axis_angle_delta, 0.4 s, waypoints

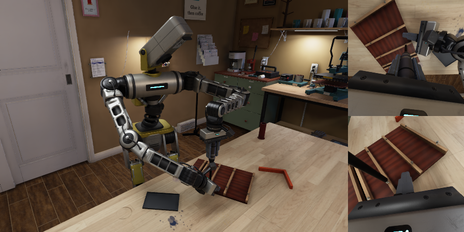R 482 137 24, -10 78 -62, 99 14 1, 0. L 441 127 182, 0 0 -100, 0 -100 0, 29. Base. Camera 1118 -376 679, -85 39 -36, 42 91 0

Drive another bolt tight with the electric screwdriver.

right position: -0.2 -0.3 -1.2; rotation: -0.98 0.18 -0.02 1.5
left position: -0.4 0.1 -1.3; rotation: -0.04 0.98 0.17 0.2; gripper: 0.0
base: 0.0 0.0 0.0
